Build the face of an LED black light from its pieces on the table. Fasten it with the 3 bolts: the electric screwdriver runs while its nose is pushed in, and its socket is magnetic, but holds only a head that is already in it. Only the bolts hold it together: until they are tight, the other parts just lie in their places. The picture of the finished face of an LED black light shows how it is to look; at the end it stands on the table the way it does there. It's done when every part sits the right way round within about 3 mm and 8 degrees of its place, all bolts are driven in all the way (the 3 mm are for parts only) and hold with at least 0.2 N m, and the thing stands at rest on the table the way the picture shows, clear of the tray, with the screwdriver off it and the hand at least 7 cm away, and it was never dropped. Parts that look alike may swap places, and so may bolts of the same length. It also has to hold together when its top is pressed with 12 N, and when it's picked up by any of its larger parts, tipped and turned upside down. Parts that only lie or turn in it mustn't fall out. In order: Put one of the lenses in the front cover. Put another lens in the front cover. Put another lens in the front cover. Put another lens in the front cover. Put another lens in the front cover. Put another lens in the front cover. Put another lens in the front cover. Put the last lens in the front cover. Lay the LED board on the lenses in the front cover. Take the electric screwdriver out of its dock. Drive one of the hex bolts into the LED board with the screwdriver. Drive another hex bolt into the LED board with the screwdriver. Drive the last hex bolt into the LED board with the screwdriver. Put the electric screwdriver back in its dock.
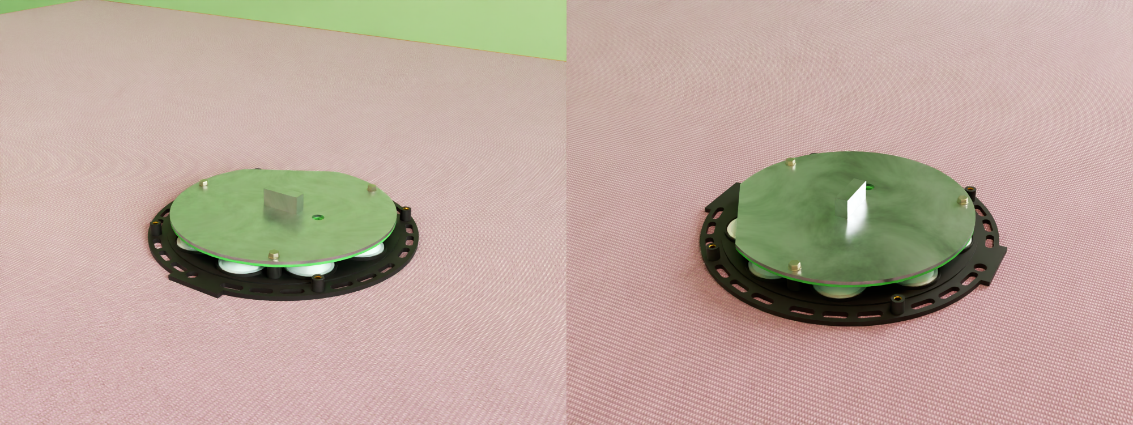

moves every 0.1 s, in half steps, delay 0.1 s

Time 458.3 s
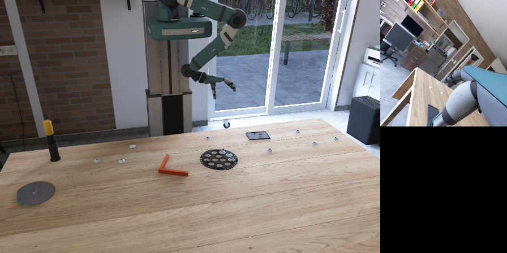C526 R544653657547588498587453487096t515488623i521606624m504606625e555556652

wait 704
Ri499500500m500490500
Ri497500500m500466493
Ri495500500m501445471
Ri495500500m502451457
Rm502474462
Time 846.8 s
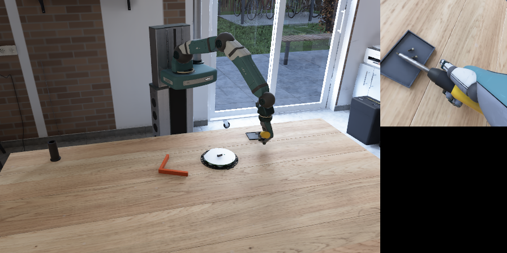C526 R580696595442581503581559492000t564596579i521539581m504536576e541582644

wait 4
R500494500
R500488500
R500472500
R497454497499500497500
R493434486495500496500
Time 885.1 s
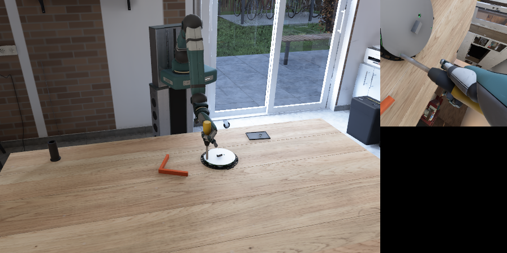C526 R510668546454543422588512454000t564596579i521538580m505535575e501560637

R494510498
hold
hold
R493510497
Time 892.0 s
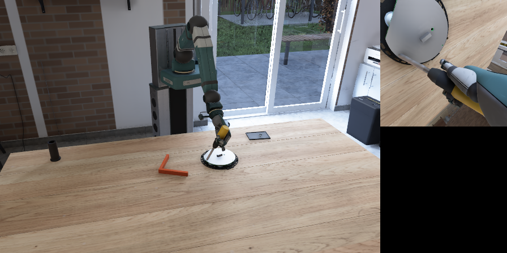C526 R526671541463541417584553489000t565596579i521537579m505534575e508561637

R512484498
R514480497501500498500
R512484498
hold
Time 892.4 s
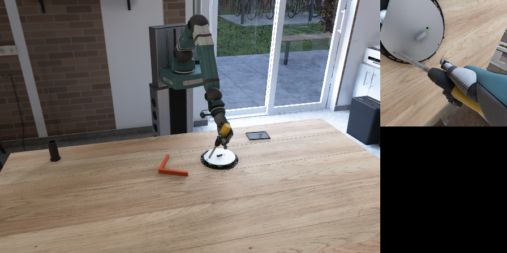C526 R529668541464542417585552490000t565596579i521537579m505534575e508559639

R502498501
hold
R502498501502500501500
hold
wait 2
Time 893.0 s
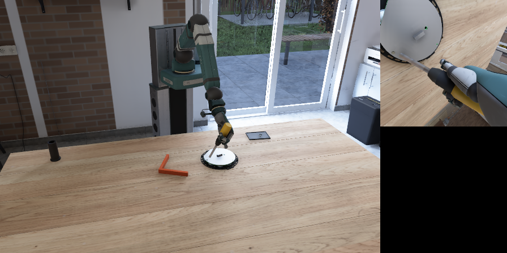C526 R529667541464542417585552490000t565596579i521537579m505534575e508559639

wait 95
R502482501
R504462502
R521450511499498497500
R543450522498496495500
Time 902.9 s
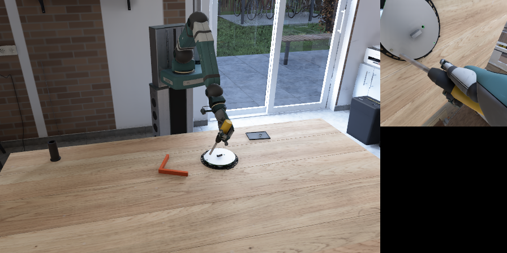C526 R529662541464542417585552490000t565596579i521537579m505534575e508557641

R563466535497492492500
R576484547498490490500
R581494556498490488500
R583494561498490488500
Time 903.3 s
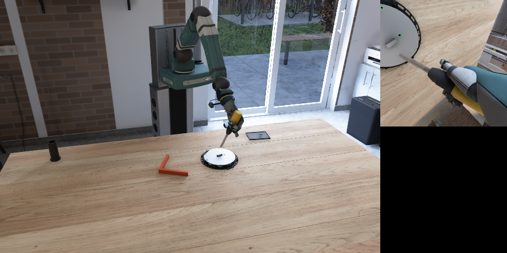C526 R546656551473542413589546494000t565596579i521537579m505534575e513551648

R581494565497488488500
R581494566497488488500
R579498570499488487500
R578498572499488487500
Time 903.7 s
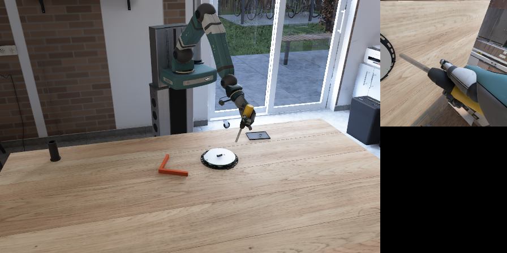C526 R563656565484542410593537501000t565596579i521537579m505534575e519548654

R573498574499488487500
R570498577501488487500
R564498579501486487500
R560498579501486487500
